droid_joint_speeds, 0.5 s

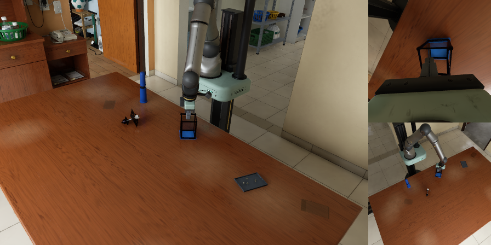R joints -31 36 2 113 -6 43 78, 404 216 102, -15 -16 -98, 64 74 -22, 0. Torso joints 536. Base. Camera 1292 1105 848, -59 -61 -53, -73 68 4

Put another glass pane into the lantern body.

[0.00, 0.01, 0.00, 0.00, 0.00, -0.02, 0.00, 1.00, 0.000, 0.000, 0.000, 0.000]
